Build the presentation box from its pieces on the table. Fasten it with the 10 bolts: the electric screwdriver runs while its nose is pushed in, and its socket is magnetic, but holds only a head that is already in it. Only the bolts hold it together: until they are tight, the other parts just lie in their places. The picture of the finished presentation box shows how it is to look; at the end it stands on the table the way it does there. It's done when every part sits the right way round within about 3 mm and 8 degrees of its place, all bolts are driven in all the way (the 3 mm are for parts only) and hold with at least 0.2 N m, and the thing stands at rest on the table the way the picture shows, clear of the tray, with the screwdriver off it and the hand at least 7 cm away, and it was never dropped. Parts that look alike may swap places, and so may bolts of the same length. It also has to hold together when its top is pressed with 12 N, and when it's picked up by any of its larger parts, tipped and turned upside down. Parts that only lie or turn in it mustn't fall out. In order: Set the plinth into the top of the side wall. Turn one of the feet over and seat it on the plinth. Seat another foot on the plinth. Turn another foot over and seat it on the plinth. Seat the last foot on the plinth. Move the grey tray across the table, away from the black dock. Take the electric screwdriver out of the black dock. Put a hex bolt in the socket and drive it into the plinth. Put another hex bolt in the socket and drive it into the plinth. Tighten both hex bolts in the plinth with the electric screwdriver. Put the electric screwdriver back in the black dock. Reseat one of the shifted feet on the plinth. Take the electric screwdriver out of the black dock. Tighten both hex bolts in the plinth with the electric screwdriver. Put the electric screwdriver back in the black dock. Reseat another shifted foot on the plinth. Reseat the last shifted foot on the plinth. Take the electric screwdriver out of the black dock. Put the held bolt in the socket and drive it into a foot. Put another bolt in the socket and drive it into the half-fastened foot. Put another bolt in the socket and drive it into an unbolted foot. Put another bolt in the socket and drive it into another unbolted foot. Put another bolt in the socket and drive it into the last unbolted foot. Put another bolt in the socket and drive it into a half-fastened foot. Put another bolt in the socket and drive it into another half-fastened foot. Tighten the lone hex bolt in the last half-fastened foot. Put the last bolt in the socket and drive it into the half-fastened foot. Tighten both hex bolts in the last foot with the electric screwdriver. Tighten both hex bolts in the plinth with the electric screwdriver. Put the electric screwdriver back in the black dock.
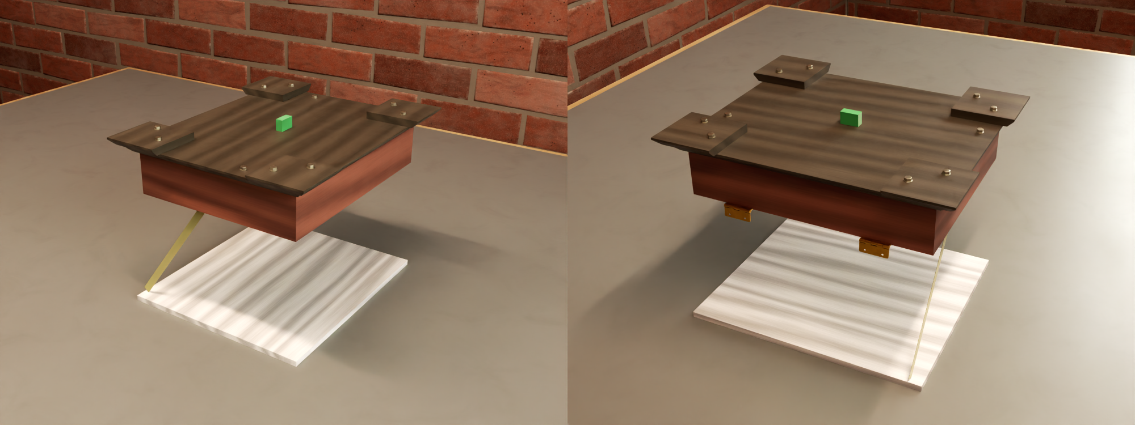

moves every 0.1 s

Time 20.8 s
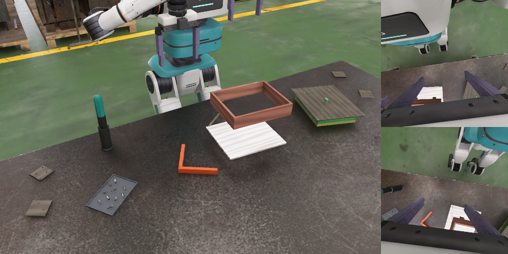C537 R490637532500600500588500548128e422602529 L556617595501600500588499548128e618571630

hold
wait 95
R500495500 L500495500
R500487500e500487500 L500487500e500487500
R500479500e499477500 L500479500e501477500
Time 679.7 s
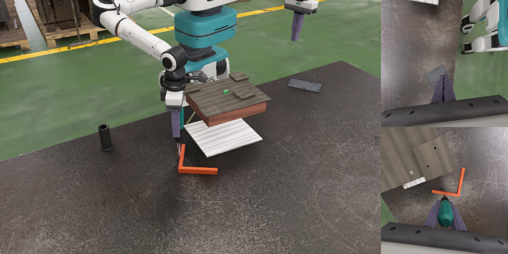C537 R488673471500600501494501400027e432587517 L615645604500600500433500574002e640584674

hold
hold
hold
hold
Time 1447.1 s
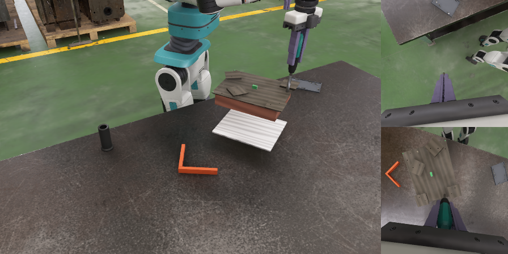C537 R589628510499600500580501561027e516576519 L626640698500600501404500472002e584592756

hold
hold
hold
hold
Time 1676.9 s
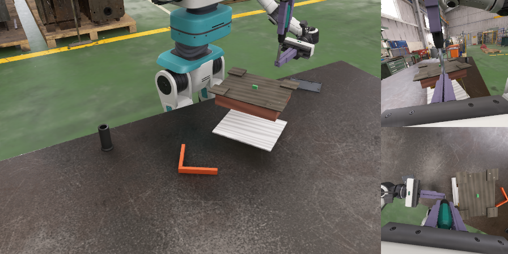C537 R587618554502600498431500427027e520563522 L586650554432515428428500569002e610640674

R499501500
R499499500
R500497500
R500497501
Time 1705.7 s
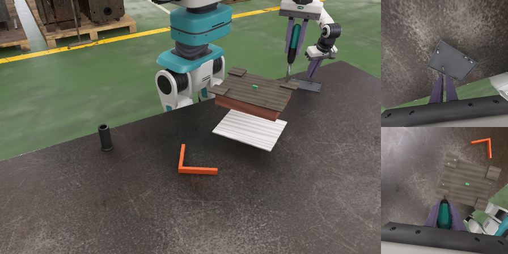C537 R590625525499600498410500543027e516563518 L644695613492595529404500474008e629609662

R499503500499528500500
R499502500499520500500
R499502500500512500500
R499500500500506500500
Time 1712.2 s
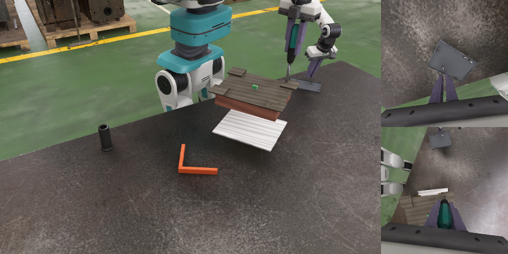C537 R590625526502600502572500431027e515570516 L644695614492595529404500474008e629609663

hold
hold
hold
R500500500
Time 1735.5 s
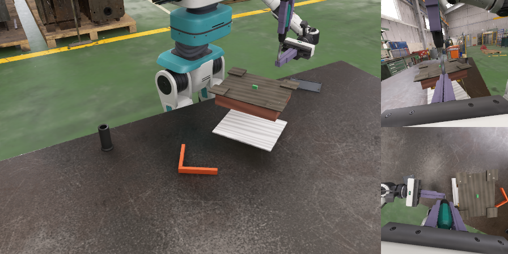C537 R587617554502600498431500427027e518557523 L587650554431513428428500569001e614635675

hold
hold
hold
hold
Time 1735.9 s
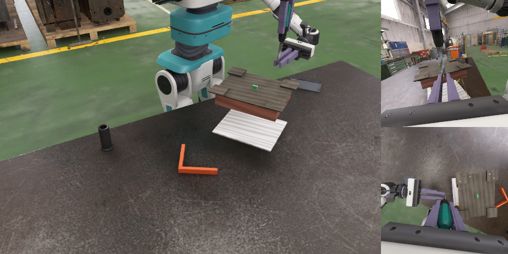C537 R587617554502600498431500427027e518557523 L587650554431513428428500569013e614635675

L500499501
R500497500 L501499502
R499494500 L503500504501500500500
R499491500500499500500 L505502507504500500500
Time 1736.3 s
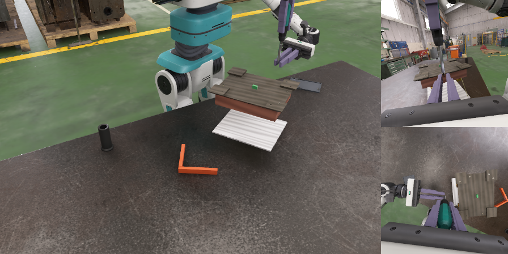C537 R587616554502600498431500427027e518557523 L587650555431514428428499569013e614634675

R499490499500497500500 L508504511508500501496
R497491499500490501500 L511511515516500502500
R494494499500481501500 L513517518524500503500
R491497499500470501500 L513521521530499503500
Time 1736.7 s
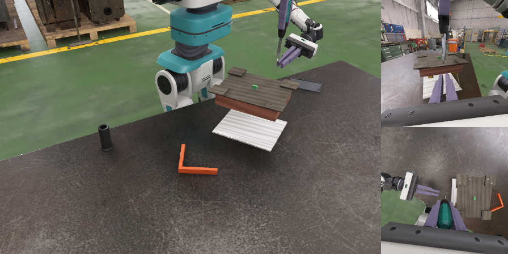C537 R585612553502600498444500417027e517556523 L592655561431528433428481567008e619628678

R487500498499462501500 L514523523533497503500
R486501498500456501500 L515523524535495503500
R486502498500453502500 L516523524536493502500
R486502498500453502500 L517522524535492500500
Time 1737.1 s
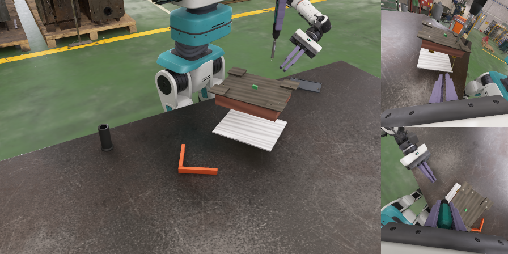C537 R580613552501600498506498400027e514559519 L598665571433556451425448542008e625617677

R486503499500453502500e492506492 L517522525535491499500
R486502498500452501500 L516523525534490498500
R486501497500452501500 L516524525534489496500
R486501497501452502500e490500494 L517523527534488494500
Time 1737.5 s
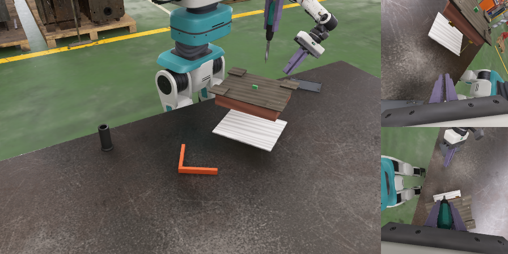C537 R574614551501600499571499430027e510563515 L606675582441578477420439499008e628611670

R486501498501452502500e488496495 L517521528533487493500
R486501499500452501500 L517520528532486492500
R485501499500452501500e490503494 L517520527532486490500
R485501498501453502500e488497495 L517519525531486489500
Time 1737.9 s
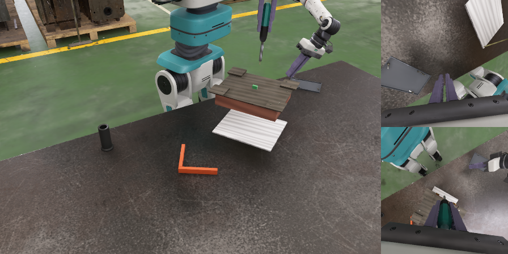C537 R568615551499600499600500496027e505563512 L613684595453588508419461456008e629608660

R485500498501453502500 L516518524528487488500
R486500498501452501500 L514517521524489488500
R486502497501452501500e488501494 L511516516518492490500
R486502497501452501500e487496496 L506512509511495494500
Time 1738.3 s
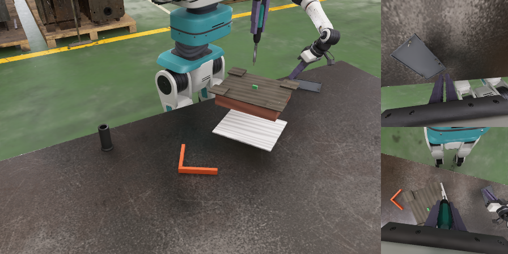C537 R561616550498600500577502564027e500564510 L620692604464587534425494434008e627608650

R486501498501452501500 L502507504505498497500
R486501498501453501500e490504495 L501503502502499498500
R487502498501455501500e487497496 L500501500
R489504499501462501500
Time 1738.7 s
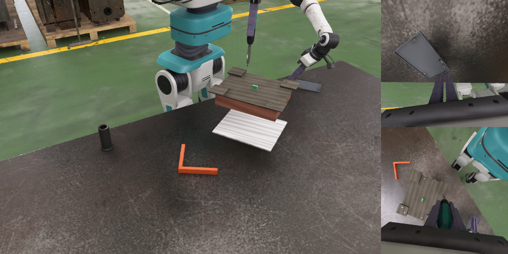C537 R555617549497600500516501599027e495564508 L620694605466586537427500432008e627609648

R492505499501471500500
R495505499500482500500
R498504500500491500500
R499502500500496500500
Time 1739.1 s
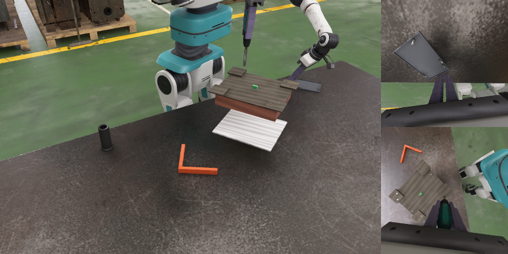C537 R552619549497600500485500599027e494567506 L620694605466586537427500432008e627609648

R500500500
hold
hold
hold
hold
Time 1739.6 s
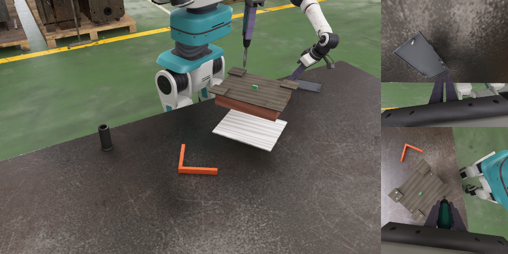C537 R552620549497600500484500599027e494567506 L620694605466586537426500432008e627609648

R500500499
R500501499
R500502500
R500502500
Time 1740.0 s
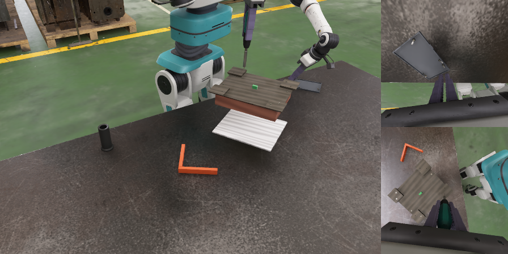C537 R552621548497600500484500599027e494567506 L620694605466586537426500432008e627609648

R499503500
R499502501
R500501501
hold
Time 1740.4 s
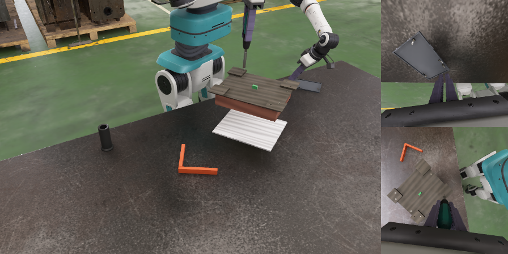C537 R552622548497600499484500599027e494568506 L620694605466586537426500432008e627609648

hold
hold
hold
hold
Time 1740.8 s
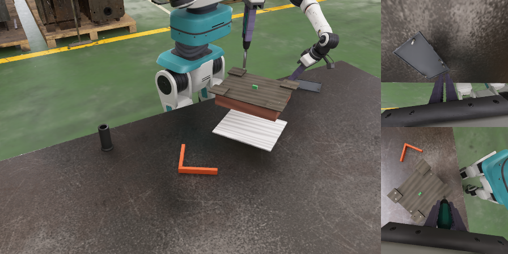C537 R552622548497600499484500599027e494568506 L620694605466586537427500432008e627609648

hold
hold
hold
hold
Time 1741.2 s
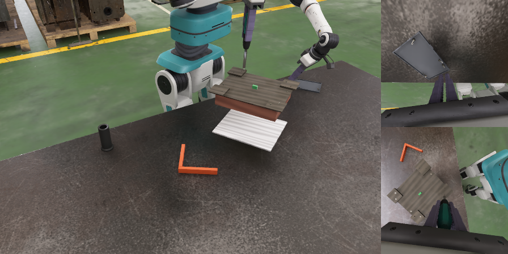C537 R552622548497600499484500599027e494568506 L620694605466586537426500432008e627609648

hold
hold
hold
hold
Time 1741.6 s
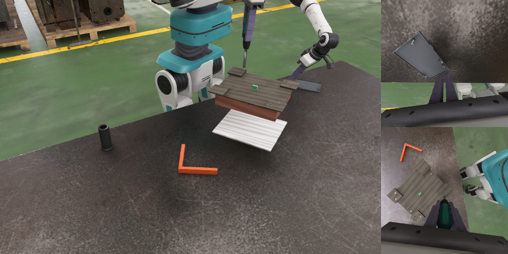C537 R552622548497600499484500599027e494568506 L620694605466586537426500432008e627609648

hold
hold
hold
hold
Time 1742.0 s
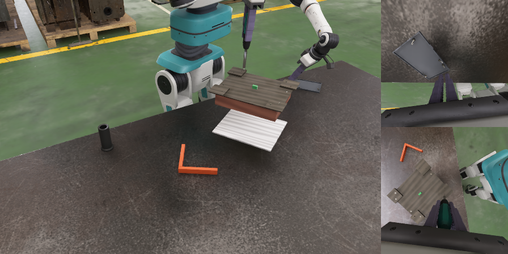C537 R552622548497600499484500599027e494568506 L620694605466586537426500432008e627609648

hold
hold
hold
hold
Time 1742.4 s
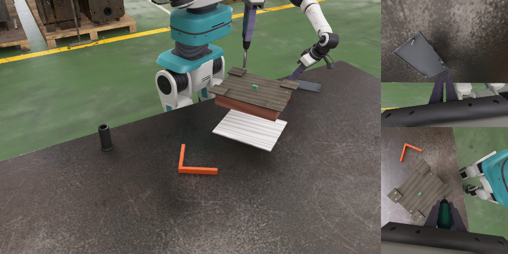C537 R552622548497600499484500599027e494568506 L620694605466586537426500432008e627609648

hold
hold
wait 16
R500499500
R500498500
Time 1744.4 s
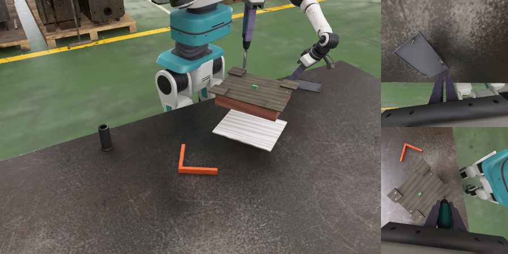C537 R552621548497600499484500599027e494568506 L620694605466586537426500432008e627609648

R498497500
R496497499
R495498499e495496499
R496499500
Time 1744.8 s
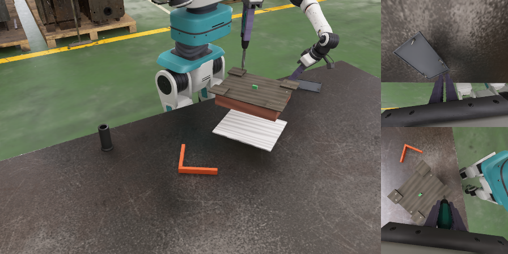C537 R551621548497600500484500599027e492567506 L620694604466586537427500432008e627609648

R498499500
hold
hold
R500501500
R500502500
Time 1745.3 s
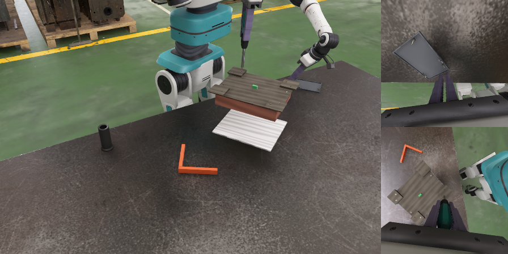C537 R550621548497600500484500599027e492567506 L620694605466586537427500432008e627609648

R500502500
R500502500
hold
R500500500
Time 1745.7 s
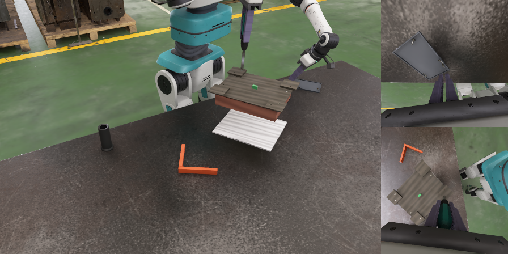C537 R550622548497600500484500599027e492568506 L620694605466586537426500432008e627609648

hold
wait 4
R500500500 L501500500499501500500
R500501500 L502501498496503499500
R500503500 L503502496492506497492
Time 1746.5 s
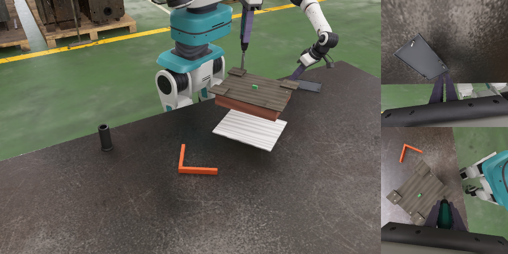C537 R550623548497600500484500599027e492568505 L621694604468588534424498435008e627609649

R500505500 L505503493488510495500
R500505500500499500500 L506504491486513494500
R500504500500498500500 L506505490485514493500
R500505500500497500500 L506505490485515492500
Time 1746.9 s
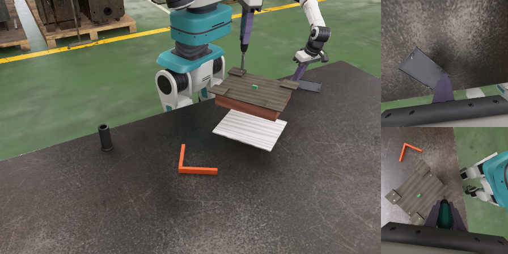C537 R550624548497600500482500598027e492569505 L623696600483597519412494452000e629607657

R500504500500496500500 L506505490485515491500
R500504499500495500500 L506504490486514492500
R500504499500495500500 L506504491489512493500
R500504499500496500500 L505505493492509494500e501497508
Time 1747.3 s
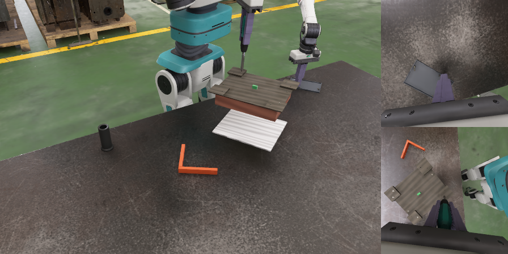C537 R550625548497600500476500597027e492569505 L626698596497600503404498472000e630606665

R500504500500495500500 L502507496496505496500
R500503500500495500500 L501506499
R500503499500495500500 L500505500
R500504499500496500500 L501503501
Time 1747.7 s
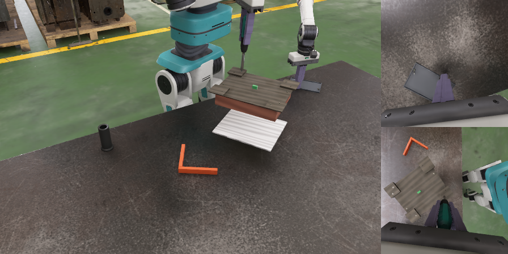C537 R550625548497600500469499595027e492570505 L626700596500600500403500474000e630606665

R499504500500496500500 L500502502
R500503500499495500500 L499501503
R500503499499495500500 L499500504
R500503499500496500500 L499500505
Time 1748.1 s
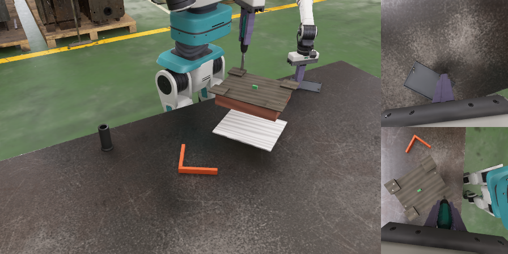C537 R550625548497600499463500593027e492570505 L626701597500600500403500474000e630606666

L498500505
R500503499500499500500 L498500505
R500503499499499500500 L499500504
L499499503
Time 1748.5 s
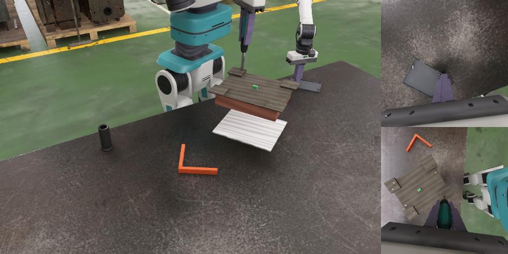C537 R550625548497600499461500592027e492571505 L625700599500600500403500474000e630606668

L500497502
L500493501500499501500
L499490500500497502500
L498490501501493504514
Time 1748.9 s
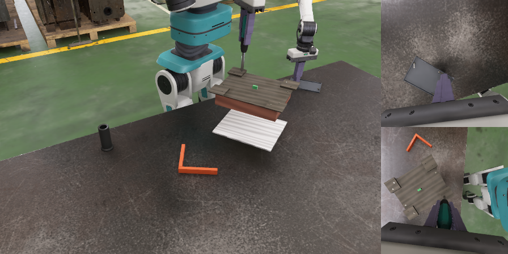C537 R550625548498600499461500592027e492571505 L625697600498600501404498471000e630605670

L497494502503487506509
L496497502504482508500
L495499503505480509500
L495499503506480509500
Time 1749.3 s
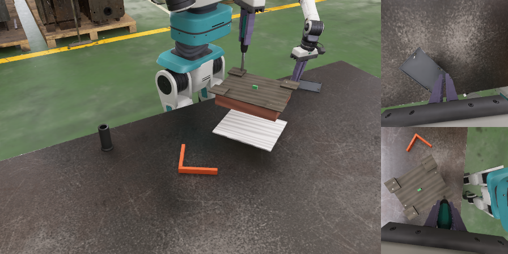C537 R550625548498600499461500592027e492571505 L623696601485599505417490446008e630605669

L494500503507480509500
L494500503507480509500
R500502499 L495499504508480509500
R500501500 L495499504509481508500
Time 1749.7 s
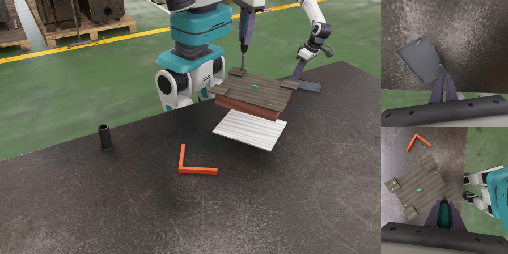C537 R550625548498600499461500592027e492571505 L620695603469595509439488422008e630607667

R500500499 L495499503510481508500
L495498503510481508500
L495498503511482507500
L496499503510486506500
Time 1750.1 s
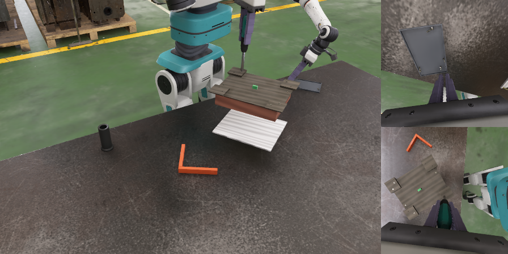C537 R550624548497600499461500592027e492570505 L618694604456589513464496407008e629609663

L498499502507490504500
L499500500504494502500
L499500500
hold
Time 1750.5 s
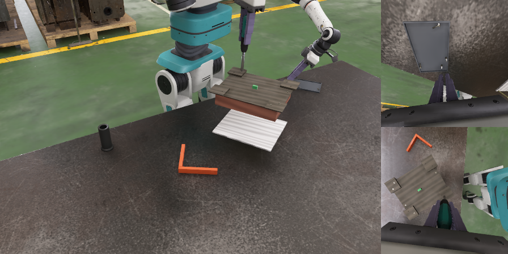C537 R550625548497600499461500592027e492570505 L618694604452586514472500404008e629610661

hold
L501500500
hold
hold
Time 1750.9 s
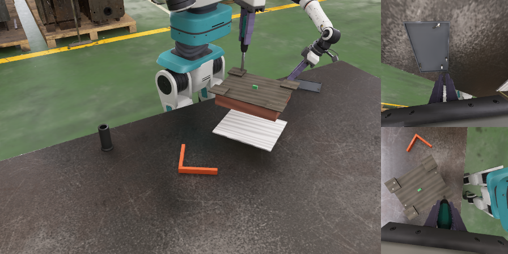C537 R550625548497600499461500592027e492570505 L618694604452587514471500404008e629609661

R499501500
R499500500
hold
hold
